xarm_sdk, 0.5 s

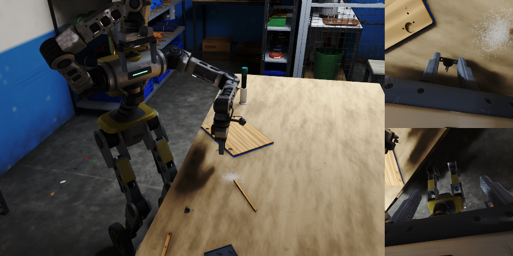R 320 -118 492, 0 0 -100, 0 -100 0, 110. L 456 157 70, 1 0 -100, 61 -79 0, 32. Base. Camera 1302 -690 888, -67 54 -51, 65 76 -4
right.set_servo_cartesian([320.1, -118.1, 491.6, 179.9, 0.1, 0.0])
right.set_gripper_position(850)
left.set_servo_cartesian([455.7, 156.9, 70.2, 180.0, -0.4, 37.9])
left.set_gripper_position(251)
base.move(0.0, 0.0, 0.0)

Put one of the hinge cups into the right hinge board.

right.set_servo_cartesian([320.1, -118.4, 491.7, 179.9, 0.1, 0.0])
left.set_servo_cartesian([435.5, 227.1, 54.9, 180.1, -0.1, 67.9])
left.set_gripper_position(175)
